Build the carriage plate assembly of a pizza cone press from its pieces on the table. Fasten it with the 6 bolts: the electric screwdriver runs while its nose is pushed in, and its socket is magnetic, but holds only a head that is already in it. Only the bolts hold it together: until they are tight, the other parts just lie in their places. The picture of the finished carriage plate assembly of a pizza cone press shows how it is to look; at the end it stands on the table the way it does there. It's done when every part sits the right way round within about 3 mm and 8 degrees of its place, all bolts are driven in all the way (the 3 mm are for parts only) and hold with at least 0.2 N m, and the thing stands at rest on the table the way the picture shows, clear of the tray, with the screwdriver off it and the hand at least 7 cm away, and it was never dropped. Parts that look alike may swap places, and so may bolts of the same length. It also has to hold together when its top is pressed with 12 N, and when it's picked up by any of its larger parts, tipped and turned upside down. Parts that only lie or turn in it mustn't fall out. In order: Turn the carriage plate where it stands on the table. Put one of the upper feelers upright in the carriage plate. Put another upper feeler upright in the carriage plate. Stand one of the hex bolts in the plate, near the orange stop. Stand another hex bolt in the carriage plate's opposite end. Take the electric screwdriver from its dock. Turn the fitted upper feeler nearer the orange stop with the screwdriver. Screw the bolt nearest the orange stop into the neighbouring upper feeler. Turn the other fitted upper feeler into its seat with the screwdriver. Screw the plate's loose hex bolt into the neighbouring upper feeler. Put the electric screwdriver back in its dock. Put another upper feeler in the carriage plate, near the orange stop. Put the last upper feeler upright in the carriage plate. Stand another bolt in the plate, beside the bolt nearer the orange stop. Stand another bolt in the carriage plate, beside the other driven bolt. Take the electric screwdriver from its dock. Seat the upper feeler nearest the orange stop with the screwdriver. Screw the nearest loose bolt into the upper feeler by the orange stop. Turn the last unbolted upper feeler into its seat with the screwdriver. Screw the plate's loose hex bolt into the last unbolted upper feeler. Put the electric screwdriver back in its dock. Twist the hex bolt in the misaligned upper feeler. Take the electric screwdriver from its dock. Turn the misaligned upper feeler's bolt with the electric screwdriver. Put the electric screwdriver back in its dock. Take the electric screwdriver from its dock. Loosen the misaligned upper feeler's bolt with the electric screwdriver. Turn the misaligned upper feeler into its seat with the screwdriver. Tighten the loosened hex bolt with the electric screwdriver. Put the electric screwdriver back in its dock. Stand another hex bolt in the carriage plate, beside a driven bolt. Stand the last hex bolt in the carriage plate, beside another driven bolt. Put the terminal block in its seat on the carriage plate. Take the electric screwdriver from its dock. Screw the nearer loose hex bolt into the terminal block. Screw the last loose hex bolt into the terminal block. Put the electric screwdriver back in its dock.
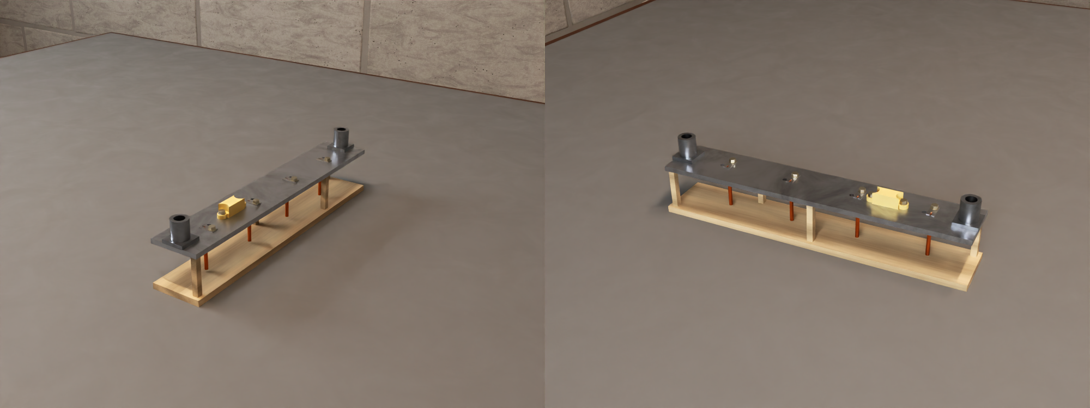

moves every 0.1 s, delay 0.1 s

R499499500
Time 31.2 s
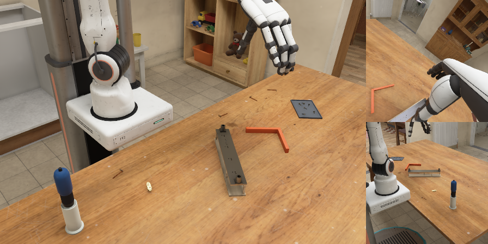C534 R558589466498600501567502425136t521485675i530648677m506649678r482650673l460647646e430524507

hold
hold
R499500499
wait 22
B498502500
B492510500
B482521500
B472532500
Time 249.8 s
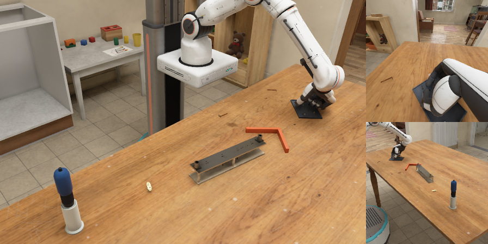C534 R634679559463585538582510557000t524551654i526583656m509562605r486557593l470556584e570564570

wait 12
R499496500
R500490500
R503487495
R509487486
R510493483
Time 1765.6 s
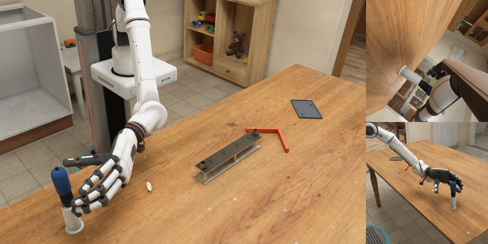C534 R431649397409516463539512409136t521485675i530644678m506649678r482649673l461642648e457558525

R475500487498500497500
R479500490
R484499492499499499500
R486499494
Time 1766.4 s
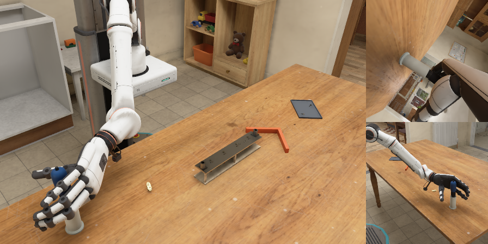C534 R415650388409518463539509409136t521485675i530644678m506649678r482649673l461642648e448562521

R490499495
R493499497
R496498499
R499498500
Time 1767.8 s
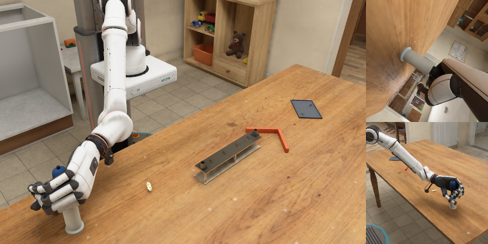C534 R410651385409518462540509409000t546575660i529554606m508557612r485552617l470559631e446564519

Rt501506492i500505490r500501485l499503466
Rt501508492i500504492m500502491r500501494l500501491
Rt497503497i500504492m500503492r500501493l500502491
R501497503t501505497i500504492m500504491r500502493l501503490
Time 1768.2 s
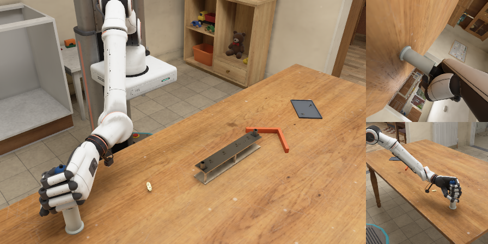C534 R410651385409518463539509408000t548587648i529558594m508555598r486550592l469549588e446564519

R501495503i500504491m500504490r500503492l501504489
R501491503m500505489r500503491l501505488
R501487503i499504492r500504490l501506488
R501484502i499505493m499506490r499505490l501507487
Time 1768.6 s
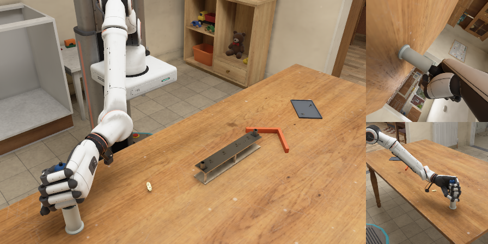C534 R410649385409517463539509408000t549591646i529557592m508554595r487548589l470548586e446563519

R500483501m499507490r499506491l501508486
R499481501m499508490r499507491
R498478502i500506493r499508491l500508485
R498473502m499509489
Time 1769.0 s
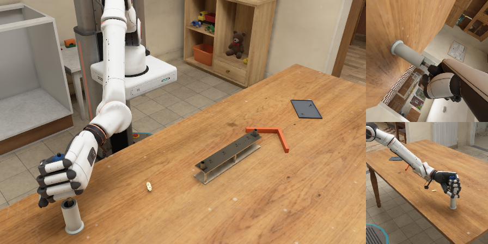C534 R410642385409518462540509409000t549591646i529557591m508554594r487548587l470548586e446559522

R499468502i500507493
R501466502m499510489r499508491l501507484
R502468502
R502477501i500508493
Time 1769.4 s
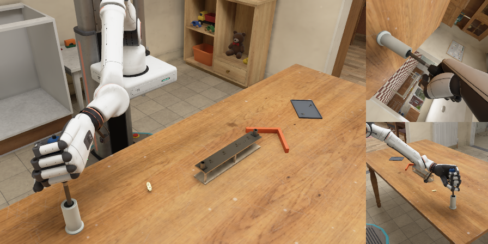C534 R409629386409518462540509409000t549591646i529557591m508554594r487548587l470548585e445553527

R501485501
R500494501l501508484
R500496501500500499500m500511489
hold
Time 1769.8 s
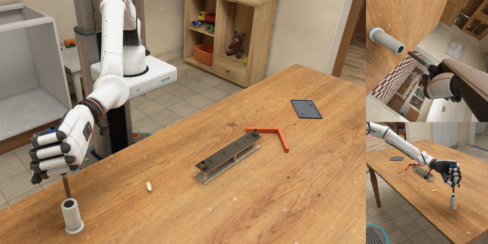C534 R410624385409518462540509409000t549591646i529558591m508554594r487548587l470548585e445551530

hold
Ri500508493r498509492
Rm499511490
Rl501508483
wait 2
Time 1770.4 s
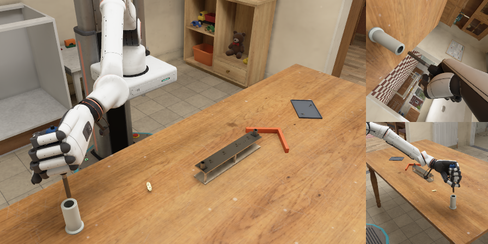C534 R410624385409518462540509409000t549591646i529558591m508554594r486549587l470547584e445550530

Rl501508484
Ri500508493
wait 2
Rm499510489l500508487
hold
Rl500508488
Rl499508488
hold
Rl499508489
R501496502
R503494503r499508491
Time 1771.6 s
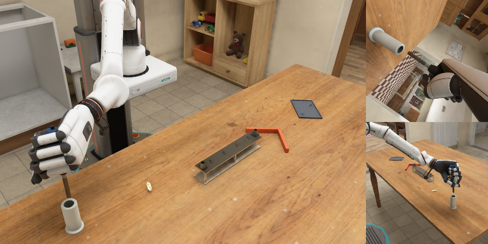C534 R410624385409518462540509409000t549591645i529558591m508554594r486549588l470547582e445550530

R511494509500501498500l500509489
R520497516m500510488
R530500522501503498500l499509490
R535503527501505498500i500508492
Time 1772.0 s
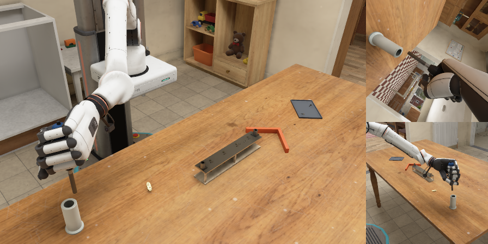C534 R413623388409519462540508409000t549591645i529558591m508554594r486549588l470547582e447548532

R538504530500505498500
R539504532500506499500
R540503532501506499500
R541503531501506499500
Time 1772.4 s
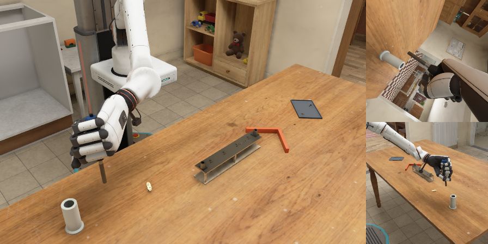C534 R430625401408521468534507406000t549591645i529558591m508554594r486549588l470547583e455545537

R541502531501505500500
R540501531501505500500l499508490
R540502530501505500500
R541503528501505500500r499508490
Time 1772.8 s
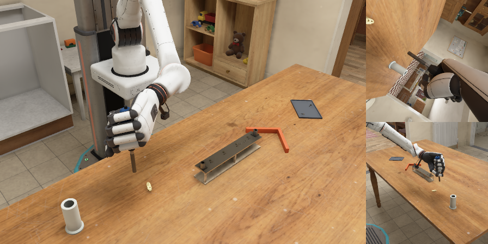C534 R448626415406521474529508404000t549591645i529558591m508554594r486549588l470547583e463544541

R541504527501505500500
R541504527502505501500
R541504528502505501500m499509488
R541503529501505501500
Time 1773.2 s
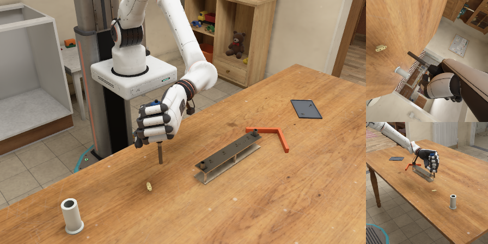C534 R465628427404520479523509403000t549591645i529558591m508554594r487549587l470547583e472545544

R541502529501505500500r499508491
R541501528502505500500
R542501528502505500500l499508491
R542503529502505500500
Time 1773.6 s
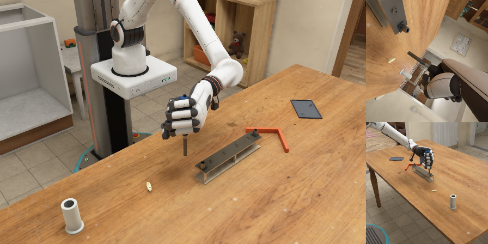C534 R483629439403519485518511402000t549591645i529558591m507554594r487549587l470547583e481548547

R541505530502505500500
R540506528502505500500
R540506528502505500500
R540505529502504500500
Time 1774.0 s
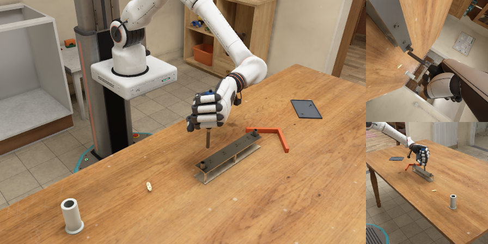C534 R499631451402519490512513402000t549591645i529558591m507554594r487549587l470547583e492554549

R539504528503504499500m500510488
R537503525503505498500l498508491
R530503519
R521505514501501499500i500507491
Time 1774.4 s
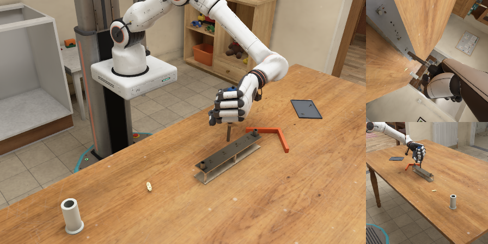C534 R517634463402519496507516402000t549591645i529558591m508554594r487549587l470547583e501562552

R511506508
R503506503l499508491
hold
R499500500
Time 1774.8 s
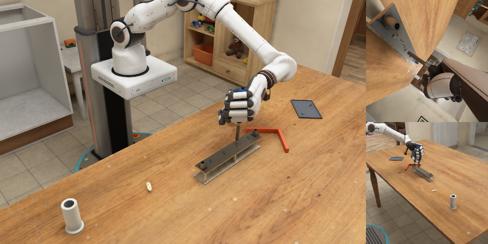C534 R525637468402519498506518402000t549591645i529558591m508554594r487549587l470547583e505566553

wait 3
Rr499509492
hold
Rl499508490
Ri501508492
hold
Rm500510489
hold
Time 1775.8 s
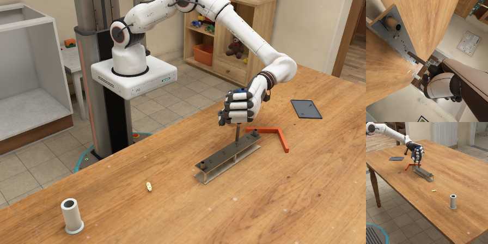C534 R525637468402519498505518402000t549591645i529558591m508554594r487549587l470547583e505567553

hold
hold
hold
hold
Rr498508491
hold
hold
Ri500508492
hold
hold
hold
hold
hold
hold
Rr499509492
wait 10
Ri500507491
Rr499508491
hold
hold
hold
hold
hold
Rl499509491
hold
hold
hold
hold
Ri500508492
hold
hold
hold
hold
hold
Rr499509492l499508490
hold
hold
hold
hold
hold
R499500500
R498501499
R498502498499499499500
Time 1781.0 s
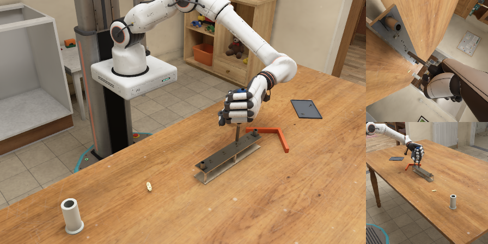C534 R525637468402519498505518402000t550591645i529558591m508554594r487550587l470548583e505567553

R498502499
R499501500
hold
Rm499510490
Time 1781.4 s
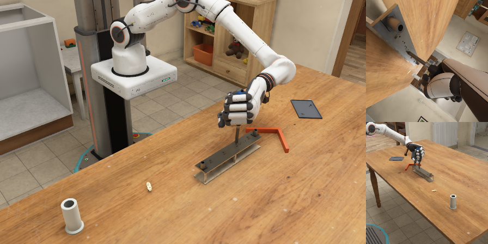C534 R525639468402519497506517402000t550591645i529558591m508554594r487550587l470548583e505567553

hold
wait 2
R498499501m500510489l498508491
R497500501
Ri501507491r499508491
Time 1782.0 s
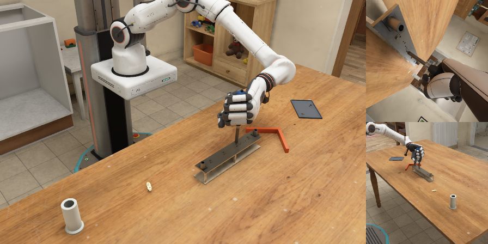C534 R524639468402519497506517402000t550591645i529558591m507555594r487550587l470548583e505567553

R499500500
hold
R500500500l499508490
hold
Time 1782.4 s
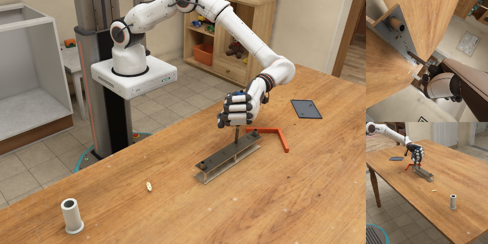C534 R524639468402519497506517402000t550591645i529558591m508555594r487549587l470547583e505567553

R499499501499500500500r498508491
hold
R499500501
R498500501m500509488
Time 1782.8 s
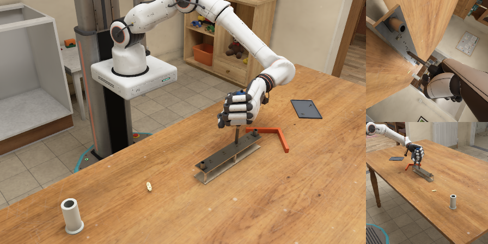C534 R525639468402519497506516402000t550591645i529558591m508555594r486549587l470547583e506567553

R498499500
hold
R498499499i500508492
hold
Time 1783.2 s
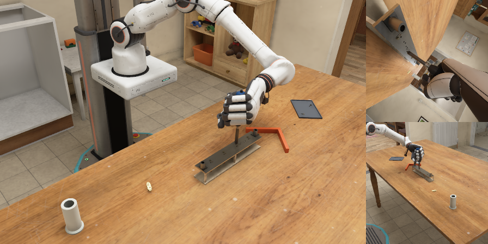C534 R524639468402519497506516401000t550591645i529558591m508554594r486549587l470547583e505567553

R499499500r499509492
R499499500500501500500m500510489
R499499500500499500500
R499499498500496500500
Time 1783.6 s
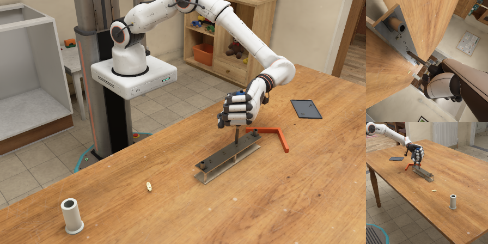C534 R524639468402519497506517402000t550591645i529558591m508554594r486549587l470547583e505567553

R499499497500494500500
R499499496500493499500
R498499496499493499500
R499498497499493500500
